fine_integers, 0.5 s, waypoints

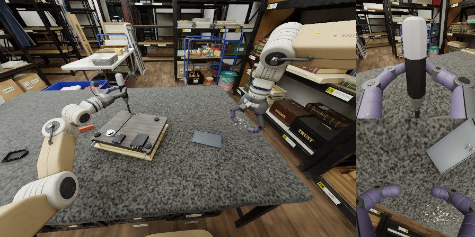R 463 -300 911, 0 2 -100, 86 50 1, 44, tips 0 -31 130, 0 30 131. L 717 242 983, 90 -43 1, -43 -90 1, 25, tips 0 21 145, 0 -20 146. Base. Head -4 39. Camera 123 -6 1253, 77 -6 -63, -8 -100 0
46346,-30005,91105,-15553,-27120,-262,4375,0,-3057,13046,0,2977,13068,71705,24203,98310,19614,-4320,19801,2522,0,2136,14507,0,-2046,14608,0,0,0,-764,6820

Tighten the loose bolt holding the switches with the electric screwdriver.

46360,-30004,91092,-15552,-27121,-265,4419,0,-3055,13046,0,3030,13056,71712,24203,98345,19610,-4317,19799,1002,0,-934,12988,0,2283,12081,-4,-10,0,-791,6827
